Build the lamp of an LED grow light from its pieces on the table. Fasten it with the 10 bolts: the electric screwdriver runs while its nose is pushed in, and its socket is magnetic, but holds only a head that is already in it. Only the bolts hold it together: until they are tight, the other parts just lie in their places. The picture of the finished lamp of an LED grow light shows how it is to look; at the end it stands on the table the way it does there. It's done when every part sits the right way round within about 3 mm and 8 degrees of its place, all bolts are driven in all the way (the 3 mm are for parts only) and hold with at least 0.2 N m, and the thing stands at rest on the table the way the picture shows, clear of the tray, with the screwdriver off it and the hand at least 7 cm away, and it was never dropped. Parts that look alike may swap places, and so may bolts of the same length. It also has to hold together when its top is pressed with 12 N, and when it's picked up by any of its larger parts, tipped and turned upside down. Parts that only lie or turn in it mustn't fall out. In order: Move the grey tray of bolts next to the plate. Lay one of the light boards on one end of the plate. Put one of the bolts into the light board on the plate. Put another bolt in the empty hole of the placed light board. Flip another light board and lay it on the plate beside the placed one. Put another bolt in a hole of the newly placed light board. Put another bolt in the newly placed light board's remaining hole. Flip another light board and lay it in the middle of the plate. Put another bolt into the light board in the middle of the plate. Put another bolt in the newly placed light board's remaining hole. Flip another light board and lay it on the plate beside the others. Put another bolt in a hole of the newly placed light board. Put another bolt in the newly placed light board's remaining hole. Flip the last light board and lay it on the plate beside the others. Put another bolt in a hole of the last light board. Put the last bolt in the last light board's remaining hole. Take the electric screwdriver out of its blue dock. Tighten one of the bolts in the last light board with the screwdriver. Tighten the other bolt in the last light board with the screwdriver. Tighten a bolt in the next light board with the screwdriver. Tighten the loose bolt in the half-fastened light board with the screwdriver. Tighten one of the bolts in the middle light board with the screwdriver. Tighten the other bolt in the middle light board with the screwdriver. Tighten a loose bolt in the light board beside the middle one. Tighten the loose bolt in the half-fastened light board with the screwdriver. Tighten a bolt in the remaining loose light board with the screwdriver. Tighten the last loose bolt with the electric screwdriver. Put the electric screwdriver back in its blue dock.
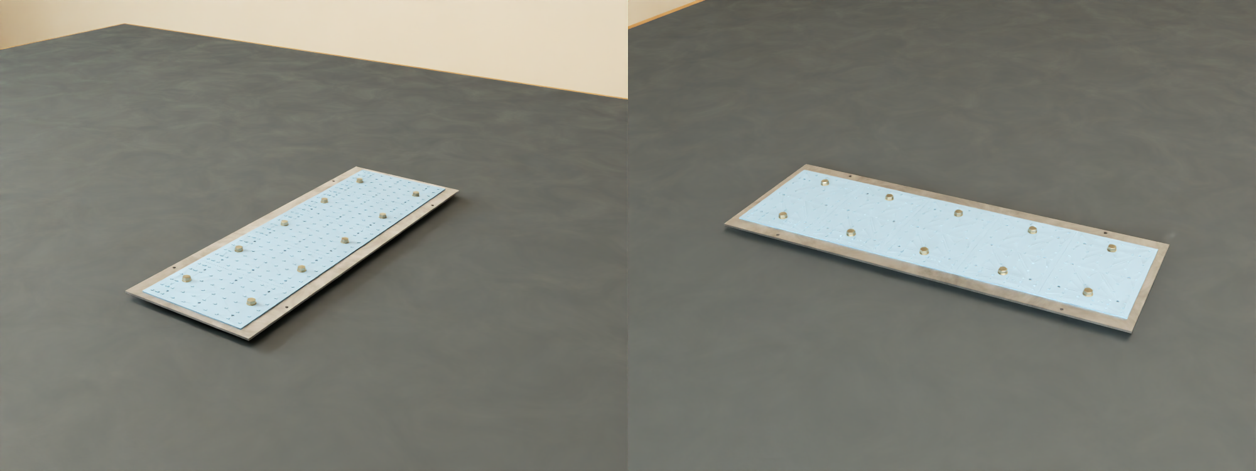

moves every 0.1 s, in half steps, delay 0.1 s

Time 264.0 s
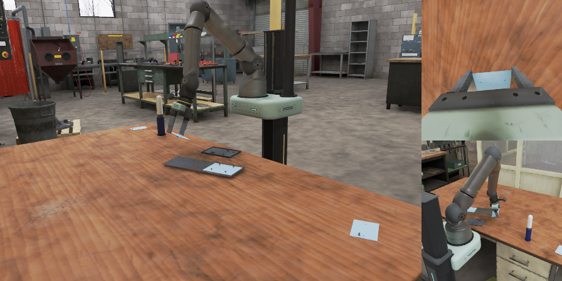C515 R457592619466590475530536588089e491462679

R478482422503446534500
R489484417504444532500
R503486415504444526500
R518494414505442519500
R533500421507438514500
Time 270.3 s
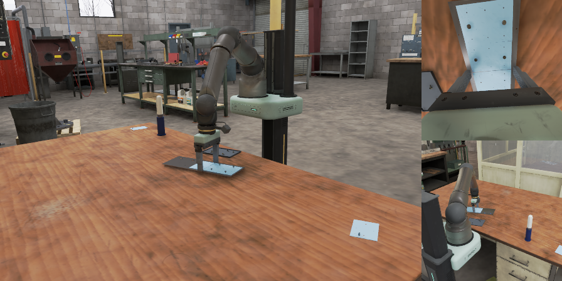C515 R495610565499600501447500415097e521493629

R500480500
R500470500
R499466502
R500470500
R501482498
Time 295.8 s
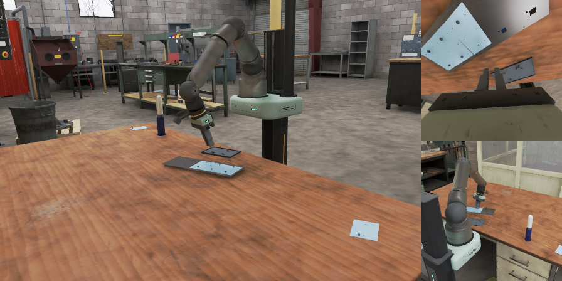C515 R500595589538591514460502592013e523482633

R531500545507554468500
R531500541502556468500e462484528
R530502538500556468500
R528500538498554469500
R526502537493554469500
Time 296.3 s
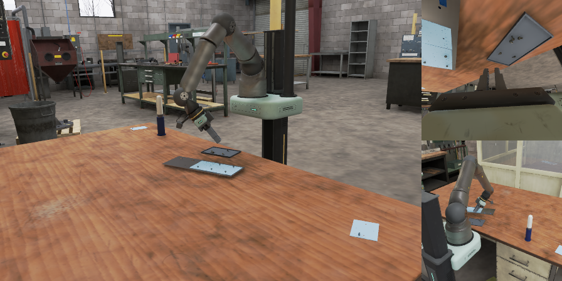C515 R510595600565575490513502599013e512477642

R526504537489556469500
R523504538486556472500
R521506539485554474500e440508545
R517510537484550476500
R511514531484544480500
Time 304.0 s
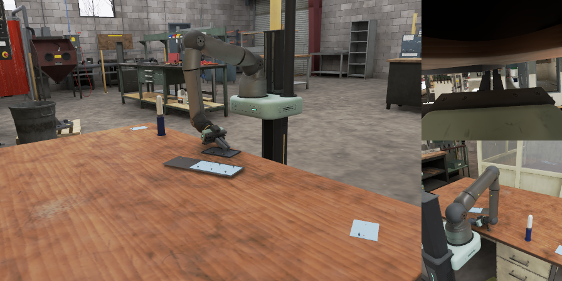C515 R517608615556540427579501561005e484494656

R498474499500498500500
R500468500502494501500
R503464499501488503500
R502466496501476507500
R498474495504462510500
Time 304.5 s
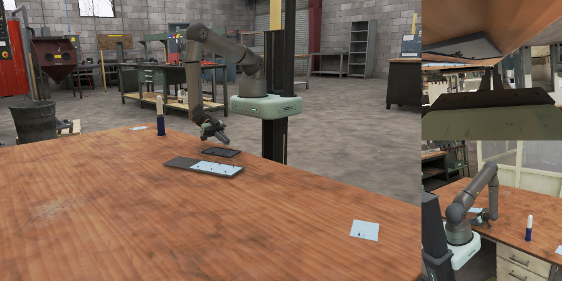C515 R517599614562542434572502569005e489484657

R496484494507448514500
R497492492508440518500e550486458
R494496489508438518500
R492498488508436518500
R489498489508436518500
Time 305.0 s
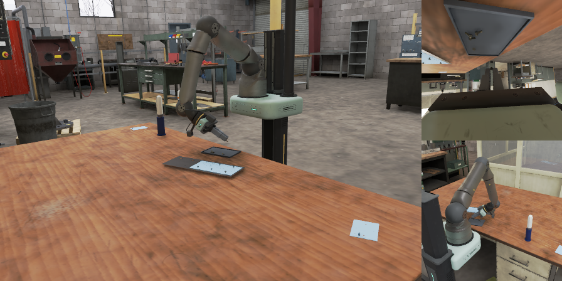C515 R515597613579557478523505597005e501481647

R488496486505436519500
R486496486500436520500e550514458
R484498487499438519500
R484498487495436517500
R485498485491436516500
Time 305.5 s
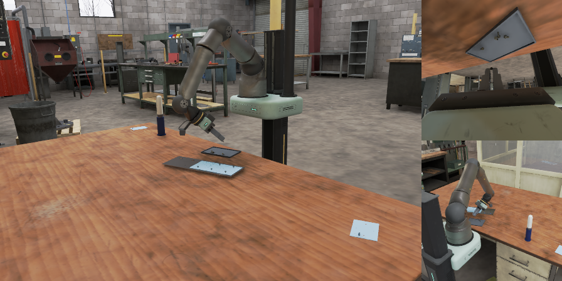C515 R511596609566571525462503592005e514484636

R484500482487436516500
R481500479487436516500
R479498478487436516500
R480500476487436516500
R480500474484438513500e544492488
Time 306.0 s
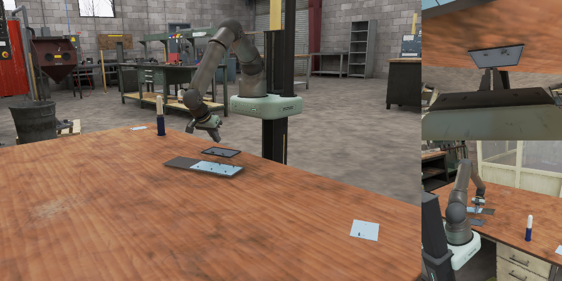C515 R505596604531583546415503552005e525484631

R480500474484438508500
R481500473482436506500
R482502471482436501500
R484504472481438499500
R481504473479438498500
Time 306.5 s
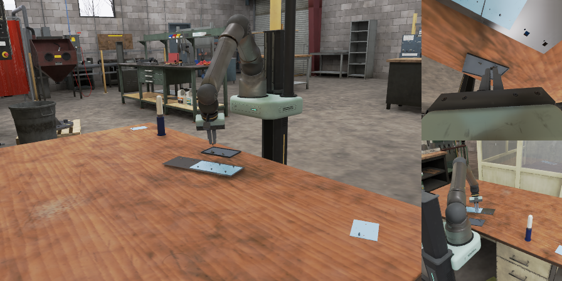C515 R500597596501592540400505493005e531481631

R482502471480436496500
R484500470480436496500
R486500470481438494500
R486500470482438492500
R489502469486436488500
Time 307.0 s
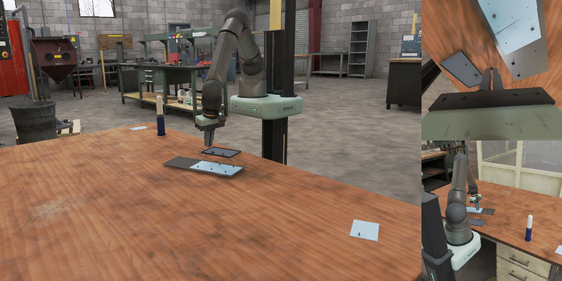C515 R495597588488598518424503435005e527475636

R493502471489436485500
R492502473490438483500
R493502475491438481500
R493504475493436480500
R493506475493438480500
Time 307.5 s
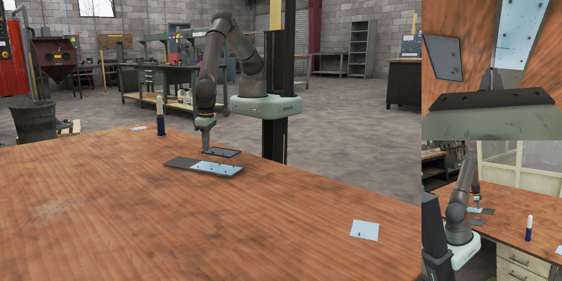C515 R493598580499600505476505403005e512478641

R493506475492442482500e452532511
R494508478494446484500
R498516484496458488500
R498522490497472492500
R500526496498486495500
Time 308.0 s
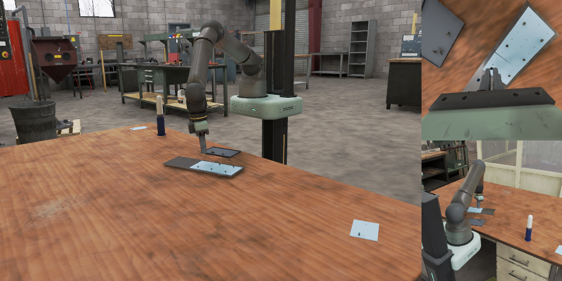C515 R491602575511599503521501402005e502487642

R501526498
R498518499
R500510500
R500504500
hold
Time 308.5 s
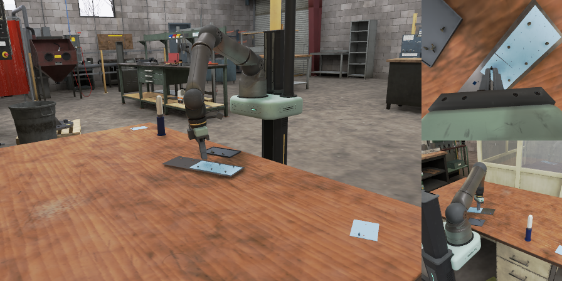C515 R492606575512599503523500403005e501490641

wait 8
R500504500
R499508502
R499510502
R500508500
R500506500
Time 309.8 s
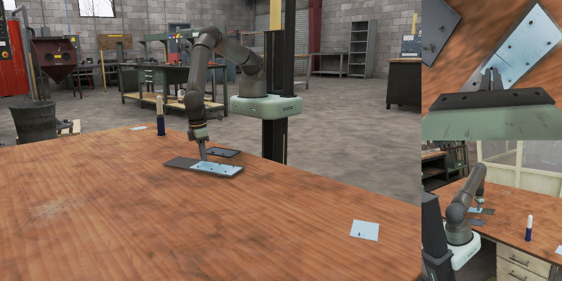C515 R491607575512599503523500403005e501491641

R502506501
hold
R500502500
R500504500
R502506501
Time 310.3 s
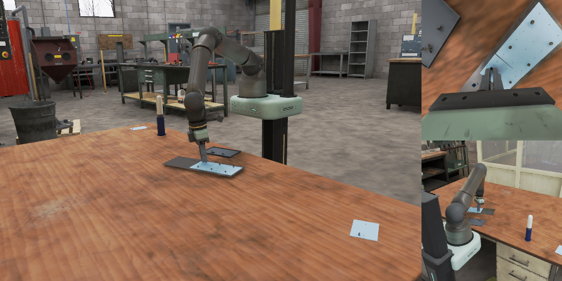C515 R492608575512599503523500403005e501492641

hold
hold
hold
hold
hold
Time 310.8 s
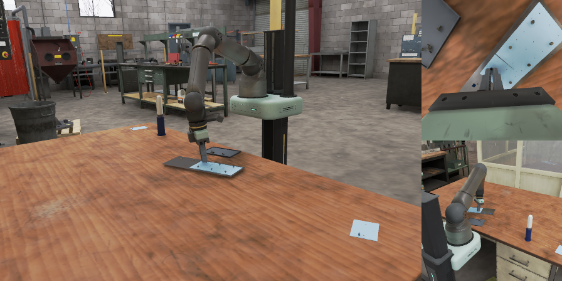C515 R492609575512599503523500403005e501492641

hold
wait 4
R498504499
R496504498
hold
R500502500
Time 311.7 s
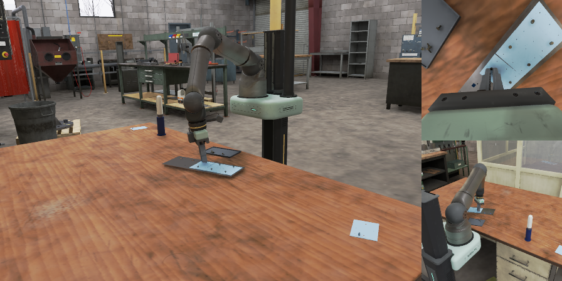C515 R491609575512599503523500403005e500493641

R504498500
R502498501
R499500502
hold
hold
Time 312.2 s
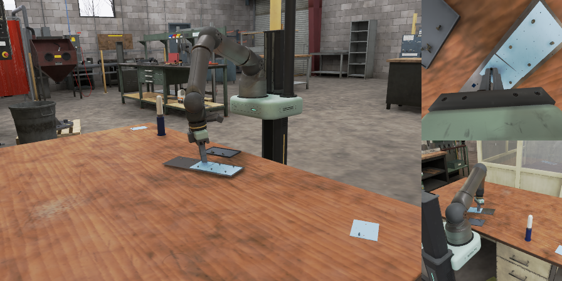C515 R491609575512599503523500403005e501492641

R500500500
R498500499
R499502497
R501502498
R503500499
hold
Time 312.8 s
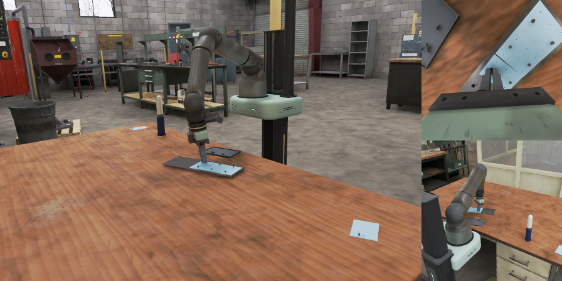C515 R492609575512599503523500403005e501493641

hold
hold
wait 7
R500502500
R500504500
R501504498
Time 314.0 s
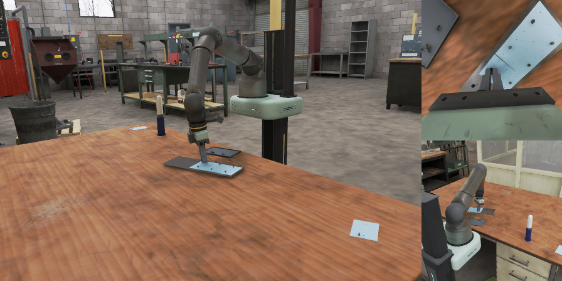C515 R492610575512599503523500403005e501493640

R501504498500498500500
R501504498500490500500
R501504498500478500500
R503504499499464502500
R503504499499450502500
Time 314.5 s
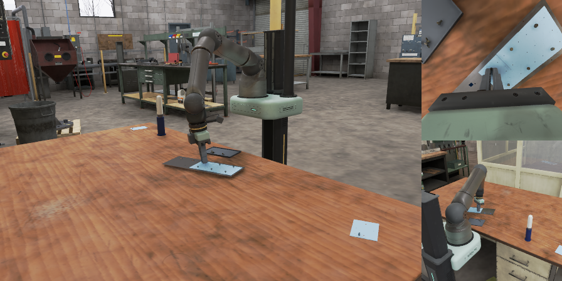C515 R492610574511599505538500408005e500494640

R503504499500442500500
R501504498502442501500
R501502498502450501500
R501502498500464500500
R501502498498488499500
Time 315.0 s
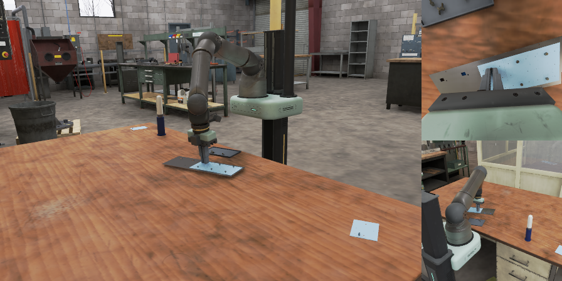C515 R492610573507599510577501436005e500497639

R499502502500514500500
R498502504500536500500
R497502503500550500500
R496502505500556500500
R496502505500558500500
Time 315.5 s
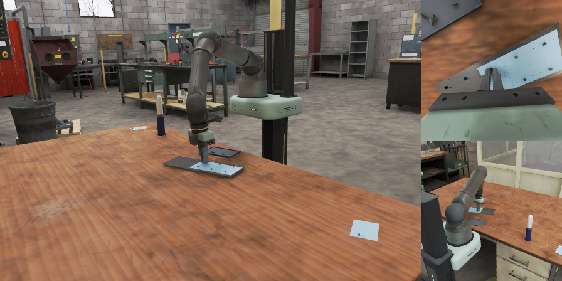C515 R492610574511599506550500414005e500495640

R497502503500558500500
R498502504500558500500
R498502504502558501500
R500504504502558501500
R500504504500558500500
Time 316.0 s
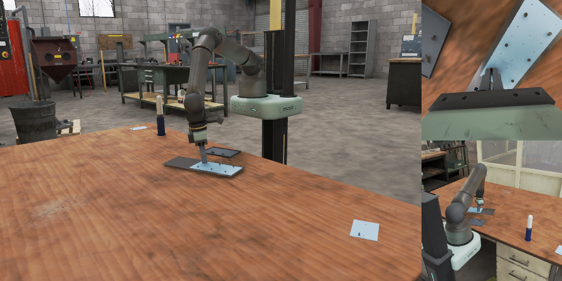C515 R492610575512599499496500400005e501491641

R500504506500558500500
R500504504502558501500e523482492
R500504504502558501500
R501506503500558500500
R503506503500558500500
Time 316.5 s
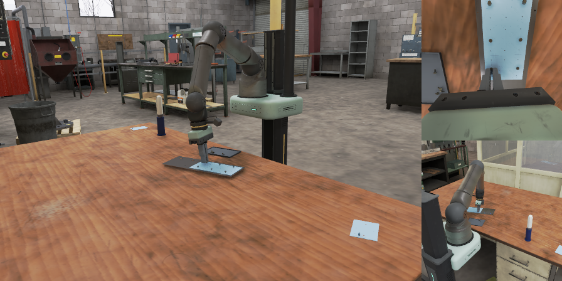C515 R492610576510599492443499418005e506486640

R503506503501558498500
R505506504501558498500
R505506504502558501500
R505506504502558501500
R505506504501558498500
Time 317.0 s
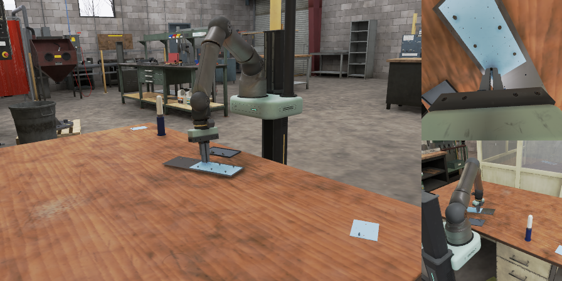C515 R493610576504599487408499461005e514482638

R505506504501558498500
R506506502503558499500
R504506502503558499500
R504506502501548498500
R502504501501536498500
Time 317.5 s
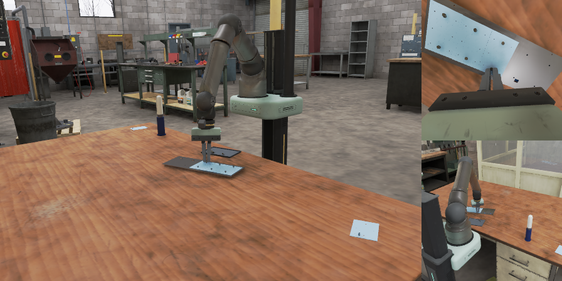C515 R494610576498599487401499514005e523480634

R502504501501522498500
R502502501
hold
R500502500502500501500
hold
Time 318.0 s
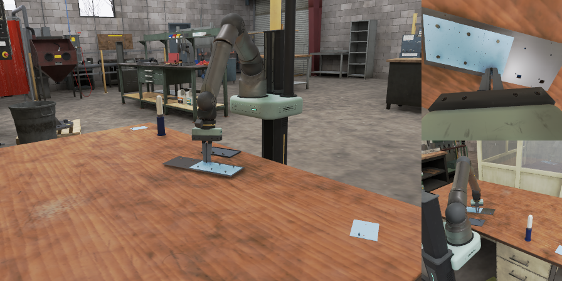C515 R494610576497599487403500524005e525480633

hold
hold
R500502500500500500514
R500502500500500500508e508502497
hold
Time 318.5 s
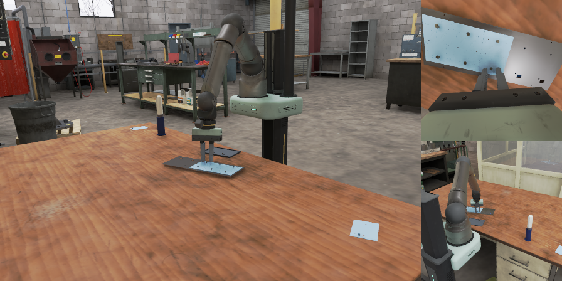C515 R494610576497599487403500524012e526481633

R503498499
hold
R500496500
R502492501
R502486501
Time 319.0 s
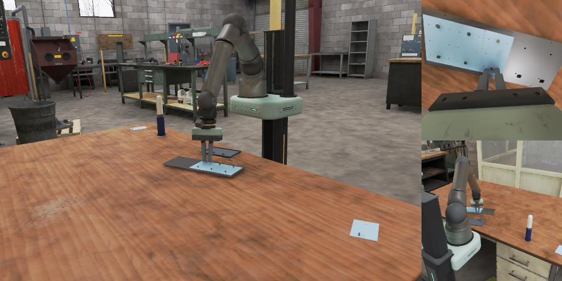C515 R495609576497599487403500524013e527480633

R501480498
R500480500
R501484503
hold
R500496500
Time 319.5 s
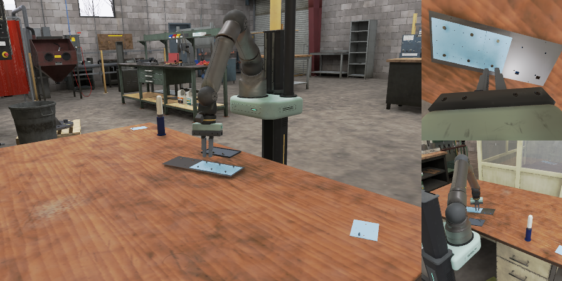C515 R495605577497599487403500524013e528477634

hold
hold
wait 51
B499503500
B499508500
R501500498 B501516500
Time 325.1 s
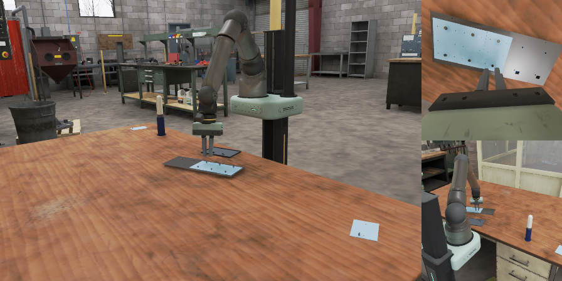C515 R496604576497599487403500524013e529477633

B500524500
B499531501
B500537501
B500543500
B500549500
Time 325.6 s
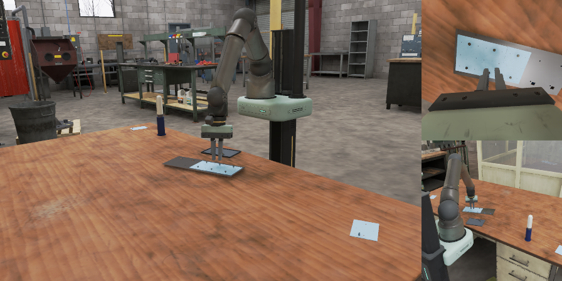C515 R507605561497599487403500524013e540477619

B500554501
B500558501
B500562501
B499565501
B499567501
